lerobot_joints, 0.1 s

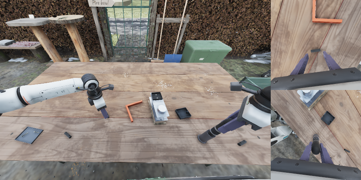R joints 99 97 -98 131 -90 92 -6, 293 -399 182, 1 0 -100, 64 -77 0, 33. L joints 76 39 -94 95 -102 79 -3, 470 183 52, 0 0 -100, -87 -49 0, 66. Torso joints 371. Base. Head -3 46. Camera 150 -4 581, 69 -4 -72, -5 -100 0
{"right_j1.pos": 99.4, "right_j2.pos": 97.1, "right_j3.pos": -97.5, "right_j4.pos": 131.4, "right_j5.pos": -89.9, "right_j6.pos": 91.7, "right_j7.pos": -5.7, "right_grip.pos": 26, "left_j1.pos": 76.2, "left_j2.pos": 38.8, "left_j3.pos": -93.7, "left_j4.pos": 94.7, "left_j5.pos": -101.7, "left_j6.pos": 78.7, "left_j7.pos": -3.4, "left_grip.pos": 52, "t1.pos": 370.7, "forward.pos": 0.0, "left.pos": 0.0, "turn_left.pos": 0.0, "pan.pos": -2.9, "tilt.pos": 46.1}

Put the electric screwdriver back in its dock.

{"right_j1.pos": 99.5, "right_j2.pos": 97.1, "right_j3.pos": -97.4, "right_j4.pos": 131.3, "right_j5.pos": -89.8, "right_j6.pos": 91.9, "right_j7.pos": -5.7, "right_grip.pos": 54, "left_j1.pos": 76.2, "left_j2.pos": 38.7, "left_j3.pos": -93.7, "left_j4.pos": 94.6, "left_j5.pos": -101.7, "left_j6.pos": 78.8, "left_j7.pos": -3.4, "left_grip.pos": 52, "t1.pos": 370.8, "forward.pos": 0.0, "left.pos": 0.0, "turn_left.pos": 0.0, "pan.pos": -2.8, "tilt.pos": 46.1}
